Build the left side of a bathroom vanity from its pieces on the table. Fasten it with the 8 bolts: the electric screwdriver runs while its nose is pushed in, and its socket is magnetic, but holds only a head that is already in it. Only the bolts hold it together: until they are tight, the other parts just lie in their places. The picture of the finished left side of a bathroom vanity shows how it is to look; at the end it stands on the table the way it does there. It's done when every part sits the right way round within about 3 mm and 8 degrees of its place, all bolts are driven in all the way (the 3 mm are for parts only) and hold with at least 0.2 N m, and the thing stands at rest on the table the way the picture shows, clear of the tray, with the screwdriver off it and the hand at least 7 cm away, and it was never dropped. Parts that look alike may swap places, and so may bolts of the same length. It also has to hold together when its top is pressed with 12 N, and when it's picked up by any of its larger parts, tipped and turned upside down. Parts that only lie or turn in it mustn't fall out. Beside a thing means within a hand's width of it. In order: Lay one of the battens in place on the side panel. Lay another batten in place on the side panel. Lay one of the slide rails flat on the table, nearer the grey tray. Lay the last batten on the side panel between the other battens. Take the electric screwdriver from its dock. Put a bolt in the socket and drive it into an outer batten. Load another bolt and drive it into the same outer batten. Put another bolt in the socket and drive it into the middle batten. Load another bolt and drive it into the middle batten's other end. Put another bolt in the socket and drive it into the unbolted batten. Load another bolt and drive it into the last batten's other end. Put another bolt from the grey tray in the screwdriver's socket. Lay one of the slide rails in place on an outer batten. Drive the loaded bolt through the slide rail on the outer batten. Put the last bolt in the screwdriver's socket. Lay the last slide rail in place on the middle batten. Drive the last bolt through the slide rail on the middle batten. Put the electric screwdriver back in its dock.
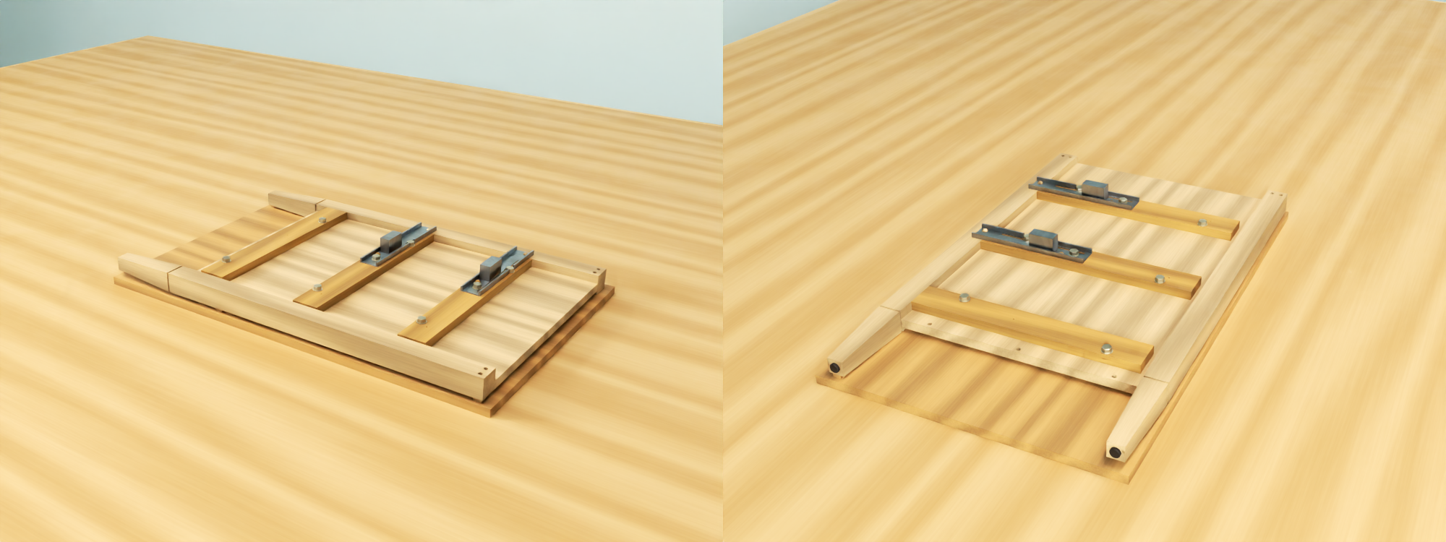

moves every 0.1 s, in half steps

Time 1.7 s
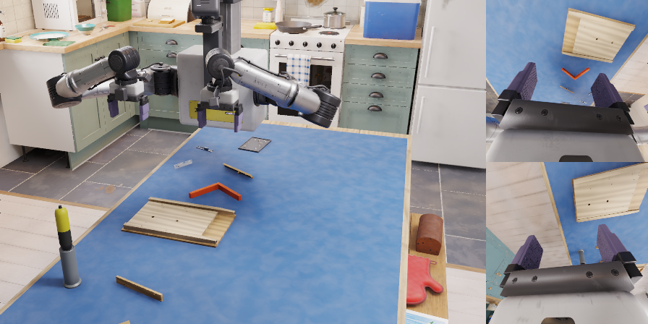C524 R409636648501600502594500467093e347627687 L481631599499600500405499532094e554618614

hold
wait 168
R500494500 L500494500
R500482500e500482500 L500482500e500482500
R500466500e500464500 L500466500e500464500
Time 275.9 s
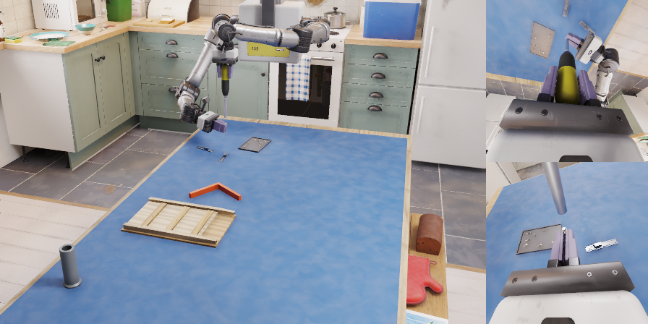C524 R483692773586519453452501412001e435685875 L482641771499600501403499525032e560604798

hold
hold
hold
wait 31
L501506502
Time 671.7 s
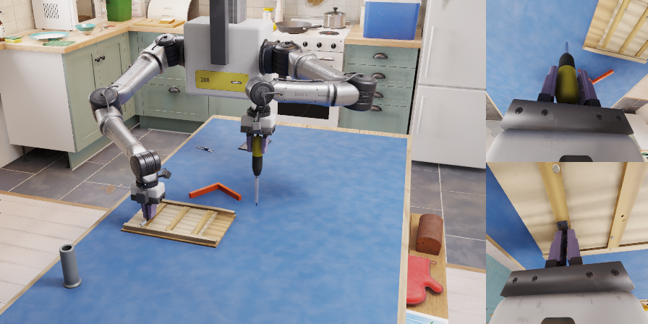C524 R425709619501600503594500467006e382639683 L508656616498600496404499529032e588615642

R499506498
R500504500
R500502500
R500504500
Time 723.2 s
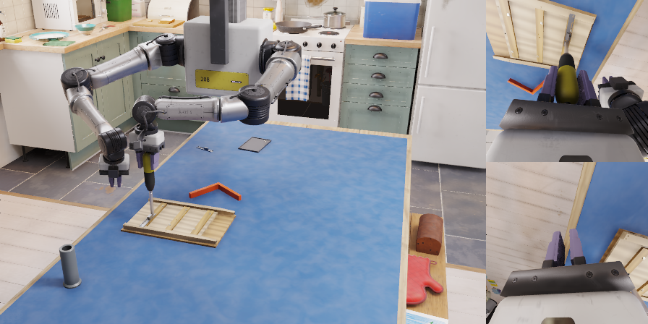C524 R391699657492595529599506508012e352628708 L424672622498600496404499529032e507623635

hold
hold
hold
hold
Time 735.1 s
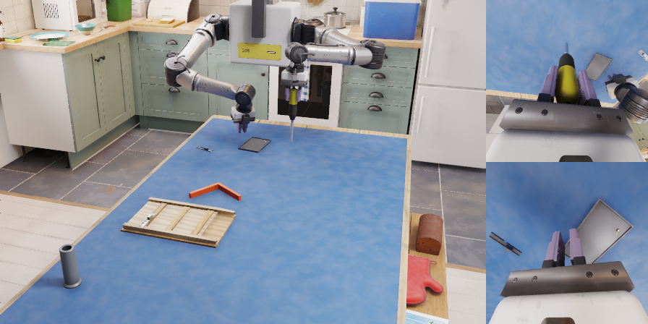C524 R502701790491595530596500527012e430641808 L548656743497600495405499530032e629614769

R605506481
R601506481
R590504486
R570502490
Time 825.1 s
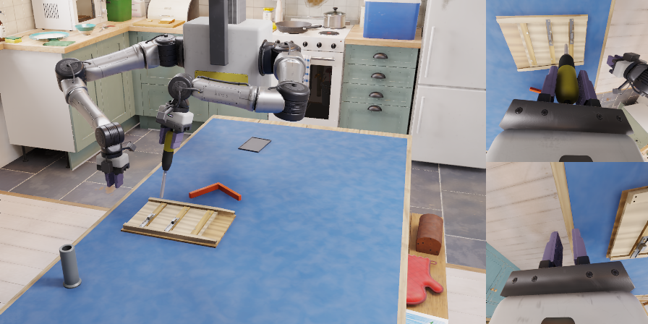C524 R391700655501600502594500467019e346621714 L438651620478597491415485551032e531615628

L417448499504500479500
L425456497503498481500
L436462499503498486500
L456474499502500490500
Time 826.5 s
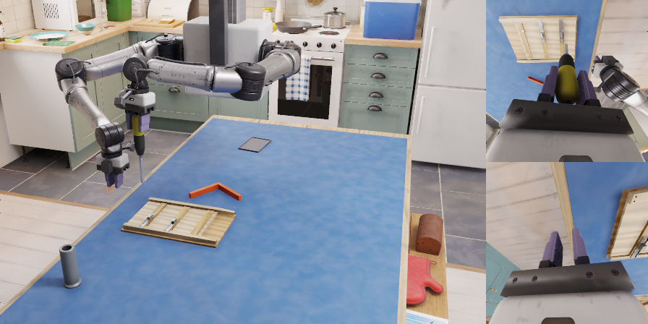C524 R391700655501600502594499467019e346621714 L419640620495600494413499550032e502604635

B509500499
B519501497
B530501496
B540500495
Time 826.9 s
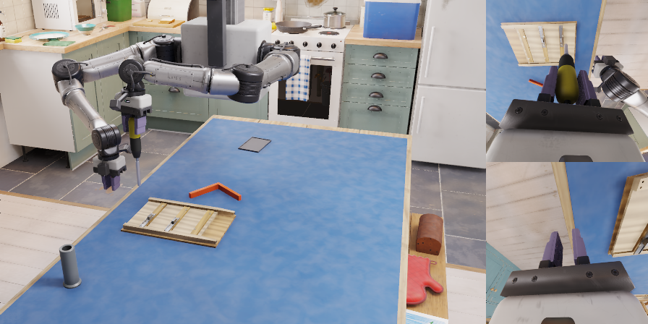C524 R388700649501600502594499466019e344621708 L416640614495600494414499551032e499604627

B549500493
B556501492
B561502492
B564502492
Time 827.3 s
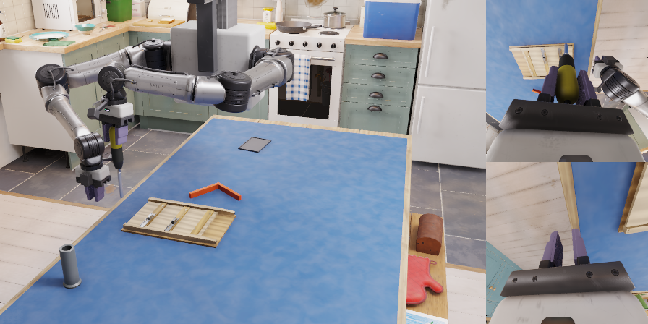C524 R379700628501600501593499464019e336621689 L406640592495600494415499553032e490604604

B566502491
B566502491
B565503491
B562504492
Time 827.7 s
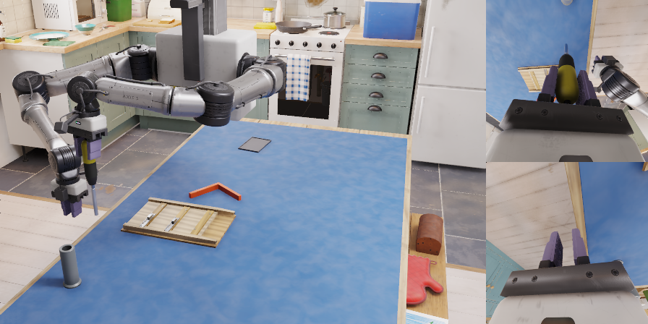C524 R367700603501600501592500462019e326621665 L393640567495600494416499555032e477604577

B556503492
B549503493
B541503494
B533503496
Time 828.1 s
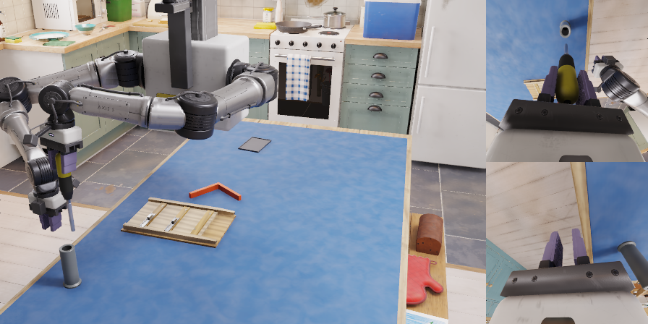C524 R359699586501600501592500460019e318621647 L384640549495600494418499557032e468604555

B523502497
B512501498
hold
hold
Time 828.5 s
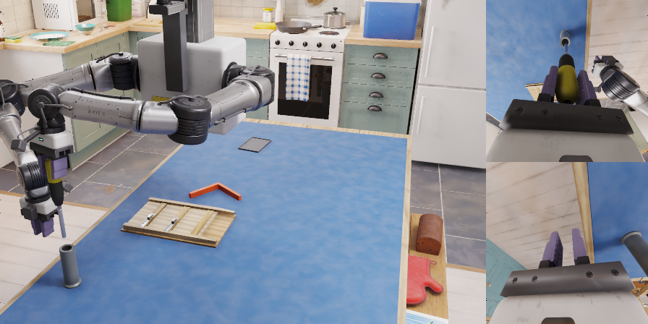C524 R356700579501600501591500459019e316621641 L381640541495600494418499557032e465604549

hold
hold
hold
hold
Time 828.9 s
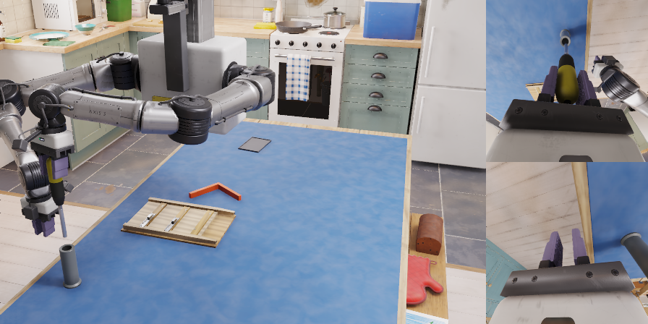C524 R356700579501600501591499459019e316621642 L381640542495600494418499557032e466604549

hold
hold
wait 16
L501508497
L502522495
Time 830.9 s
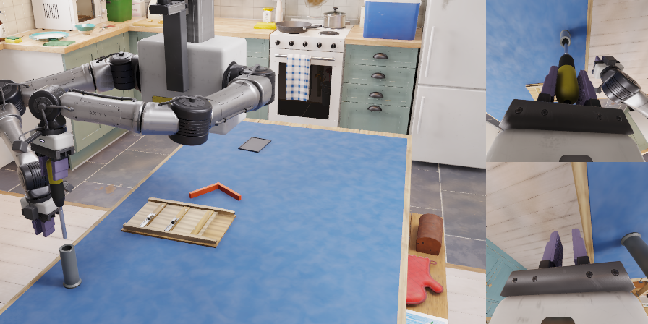C524 R356700579501600501591500459019e316621642 L381641541495600494418499557032e466604549

L500544496498500501500
L499562498
L500572500
L500572500
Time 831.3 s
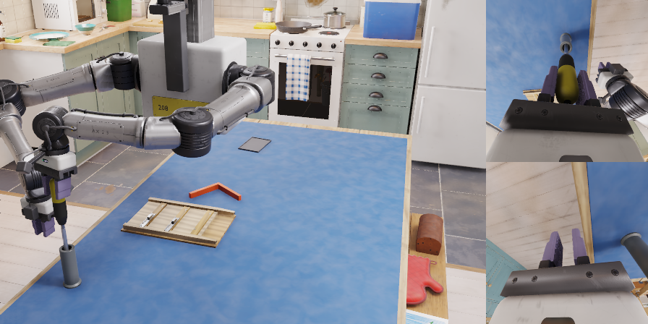C524 R356700579501600501591500459019e316621642 L381655541494600493418499557032e467612549

L499570498
L500566500e501532502
L500552500
L500536500
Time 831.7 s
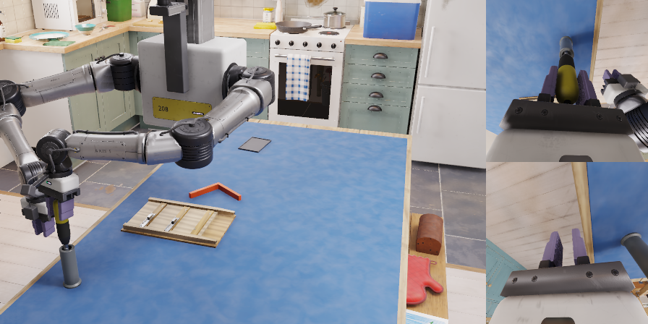C524 R356700579501600501591500459019e316621642 L381669541494600493418499557032e467619549

L500518500
hold
L500498500
hold
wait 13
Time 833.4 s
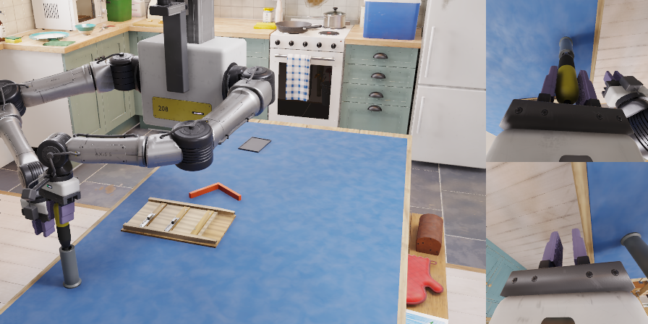C524 R356700579501600501591500459019e316621642 L381670541494600493418499557032e467621549

L500502500
L498506501
L500508500
L501510502
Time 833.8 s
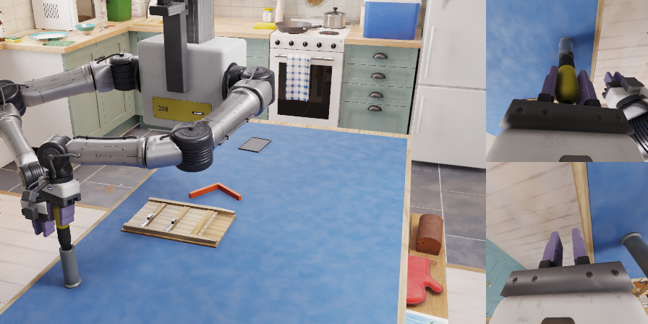C524 R356700579501600501591500459019e316621642 L381672541494600493418499557032e467622550

L501510502
L500510500
L500508500
L500508500
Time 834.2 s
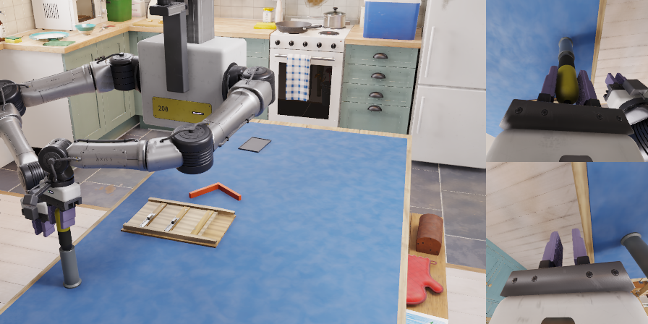C524 R356700579501600501591500459019e316621642 L381674541494600494418499557032e467623550

hold
hold
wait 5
L499504498500500500522
hold
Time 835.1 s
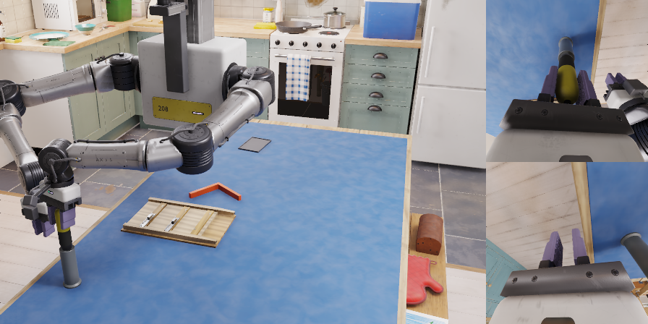C524 R356700579501600501591500459019e316621642 L381674541494600494418499557032e467623550

hold
L499504498498500501500
hold
hold
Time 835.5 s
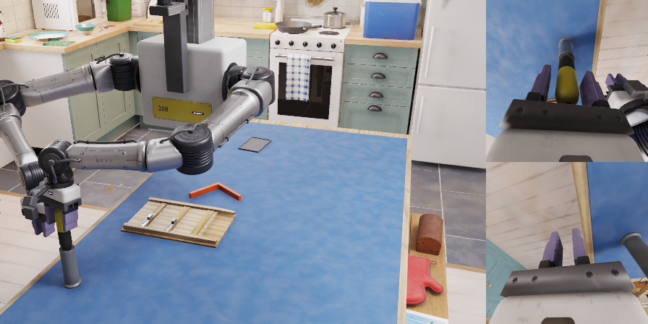C524 R356700579501600501591500459019e316621642 L381675541494600494418499557054e467623550

hold
L502492499
L502480499
L500462500
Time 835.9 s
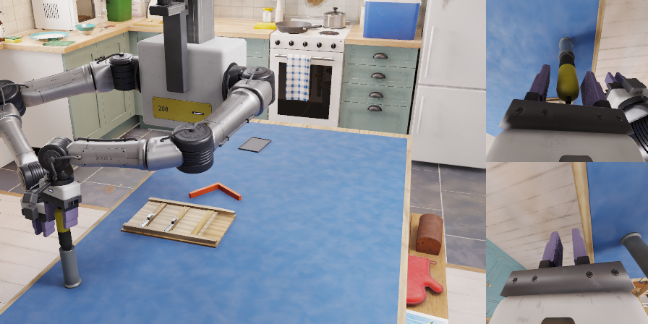C524 R356700579501600501591499459019e316621642 L381672541494600494418499557054e467623550

L498444501
L500430500e500456496
L500422500
L500428500
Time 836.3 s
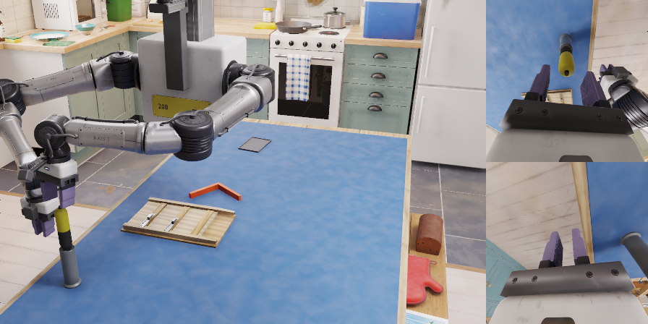C524 R356699579501600501591499459019e317620641 L381658541494600493418499557054e467614549

L499440503
L499456503
L499470498
L501484497
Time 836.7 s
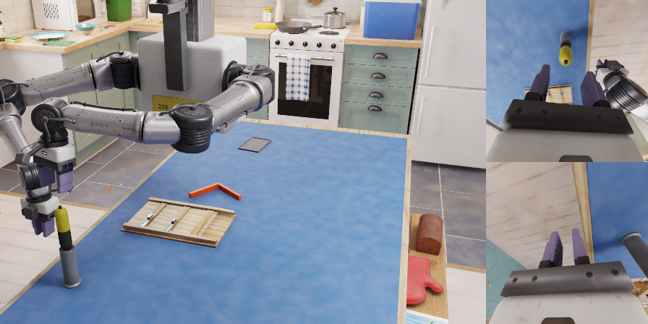C524 R356700579501600501591500459019e317620641 L381648541494600494418499557054e466609549

L500494500
hold
hold
hold
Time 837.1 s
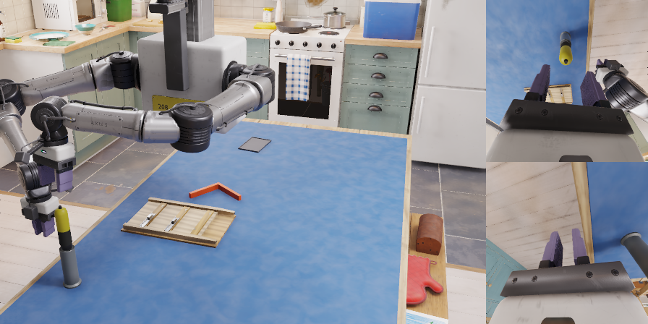C524 R356700579501600501591500459019e317620641 L381647541494600494418499557054e466609549

hold
hold
hold
hold
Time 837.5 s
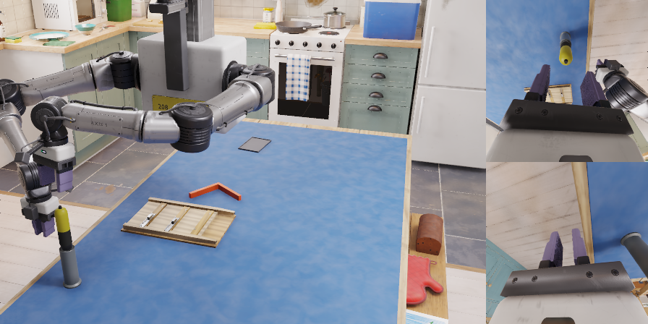C524 R356700579501600501591500459019e317620641 L381647541494600494418499557054e466609549

done
